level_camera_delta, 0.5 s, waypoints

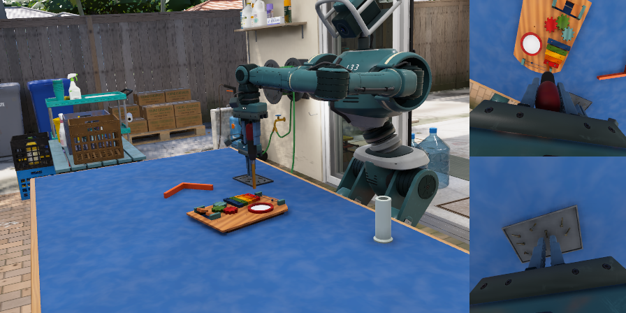R 30 491 1768, 0 100 0, -45 0 89, 10. L 33 303 1479, 0 100 0, -68 0 73, 34. Base. Camera 520, -2 23 97, 100 7 0

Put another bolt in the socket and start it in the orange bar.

R499512499500506500500 L500499500500500500466
